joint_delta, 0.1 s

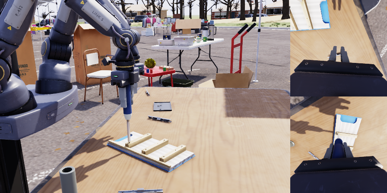R joints -34 44 -16 97 -10 47 48, 457 -47 943, 0 -1 -100, 31 95 -1, 30. L joints -39 39 -41 112 7 39 49, 422 171 932, 0 0 -100, -76 64 0, 12. Torso joints 553. Base. Camera 738 -965 1231, -22 94 -27, 98 22 -4

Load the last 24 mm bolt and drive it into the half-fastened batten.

R502501500503500493500470 L500500500500500501500500 B500500500
